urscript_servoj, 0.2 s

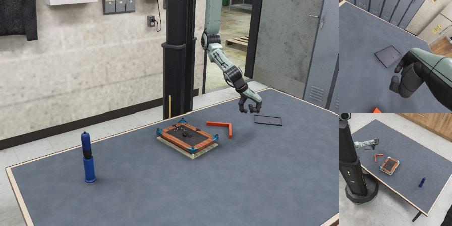R joints 51 -8 91 35 -82 -86, 356 -157 74, -6 2 -100, 86 52 -4, 3, tips 22 40 129, 24 72 131, 8 53 89, -14 49 80. Torso joints 842. Base. Camera 637 -1735 836, -38 81 -44, 90 43 1
servoj([0.8895, -0.1471, 1.5903, 0.6111, -1.4291, -1.4989])
rq_move(248)
set_thumb([0.022, 0.040, 0.129])
set_index([0.024, 0.072, 0.131])
set_middle([0.008, 0.053, 0.089])
set_ring([-0.014, 0.049, 0.080])
set_torso([0.842])
set_base([0.000, 0.000, 0.0000])

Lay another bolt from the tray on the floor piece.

servoj([0.8232, -0.0978, 1.5364, 0.6092, -1.4802, -1.5730])
set_base([0.000, 0.000, -0.0001])
